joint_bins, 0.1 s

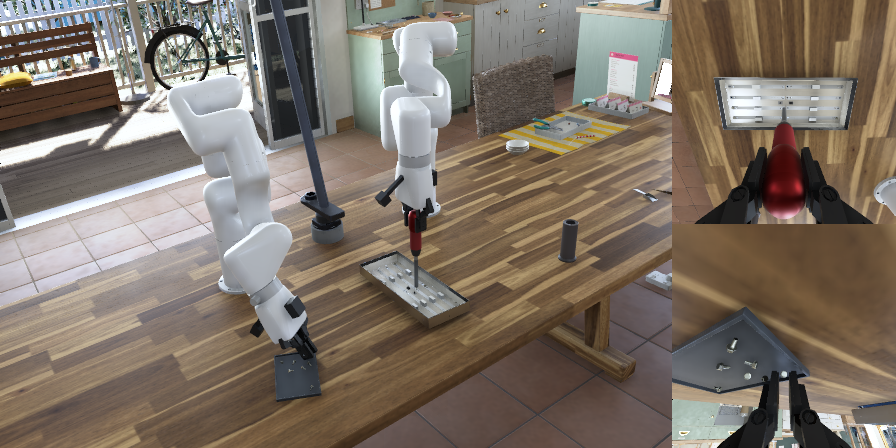R joints -18 8 13 149 93 16 53, 460 -357 33, 42 28 -86, -55 84 0, 10. L joints 29 3 13 116 0 61 -52, 419 9 216, 0 -2 -100, -100 6 0, 35. Camera 1476 -857 920, -76 46 -46, 55 83 -8

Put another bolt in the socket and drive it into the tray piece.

128 128 128 128 129 128 127 29 128 128 128 128 128 127 128 0
